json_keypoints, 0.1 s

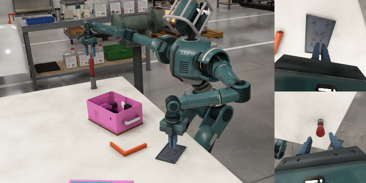R 395 -643 255, 0 1 -100, 36 -93 -1, 57. L 447 380 51, 0 0 -100, -48 88 0, 7. Base. Camera 1201 1392 833, -46 -80 -38, -86 51 -5
{"right": {"points": [394.8, -644.2, 375.4, 380.9, -606.9, 255.8, 408.5, -679.3, 255.1]}, "left": {"points": [447.2, 380.6, 171.2, 440.5, 392.5, 51.2, 453.6, 368.5, 51.2]}, "base": [0.0, 0.0, 0.000]}

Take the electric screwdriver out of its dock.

{"right": {"points": [394.8, -644.1, 375.5, 380.9, -606.8, 255.8, 408.4, -679.2, 255.2]}, "left": {"points": [447.9, 383.7, 156.2, 444.0, 397.4, 36.2, 451.3, 369.7, 36.2]}}
